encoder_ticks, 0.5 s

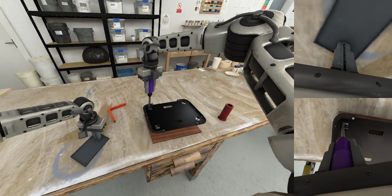R joints 118 27 -124 71 -60 80 18, 544 -200 216, 0 1 -100, 26 -97 -1, 29. L joints 85 21 -106 75 -90 71 -150, 508 103 15, 0 0 -100, 41 91 0, 2. Torso joints 354. Base. Head -20 35. Camera 123 -30 484, 77 -28 -57, -34 -94 0
3388,2361,632,2856,1371,2958,2257,29,3012,2291,841,2900,1024,2860,341,2,354,0,0,2048,1819,2447

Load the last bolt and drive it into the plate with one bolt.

3387,2361,632,2853,1370,2958,2255,0,3039,2296,857,2920,1049,2897,389,0,354,0,0,2048,1820,2447
